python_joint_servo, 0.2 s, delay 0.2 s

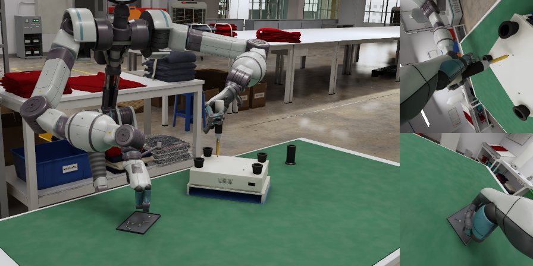R joints 66 31 -54 78 24 -65 59, 875 -208 30, 2 7 -100, 96 -29 0, 0, tips 24 51 133, 28 65 134, 9 54 85. L joints 94 60 -87 108 100 -21 -104, 768 155 268, 86 -23 -45, 33 93 16, 0, tips 84 -118 98, 31 -55 102, 7 -54 92. Torso joints 500. Base. Camera 2296 -789 715, -84 47 -26, 48 88 3
right.servo_j([1.159, 0.545, -0.939, 1.354, 0.418, -1.141, 1.030])
right.gripper.move(0.000)
right.move_thumb(0.024, 0.051, 0.133)
right.move_index(0.028, 0.065, 0.134)
right.move_middle(0.009, 0.054, 0.085)
left.servo_j([1.648, 1.054, -1.525, 1.890, 1.750, -0.364, -1.823])
left.gripper.move(0.000)
left.move_thumb(0.084, -0.118, 0.098)
left.move_index(0.031, -0.055, 0.102)
left.move_middle(0.007, -0.054, 0.092)
torso.move(0.500)
base.move(0.000, 0.000, 0.000)

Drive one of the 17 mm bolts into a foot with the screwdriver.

right.servo_j([1.160, 0.510, -0.946, 1.313, 0.402, -1.121, 1.027])
right.gripper.move(0.001)
right.move_thumb(0.024, 0.044, 0.133)
right.move_index(0.027, 0.073, 0.136)
right.move_middle(0.009, 0.054, 0.091)
left.servo_j([1.629, 1.047, -1.520, 1.876, 1.759, -0.363, -1.843])
left.move_thumb(0.083, -0.118, 0.098)
left.move_index(0.031, -0.054, 0.097)
left.move_middle(0.008, -0.055, 0.086)
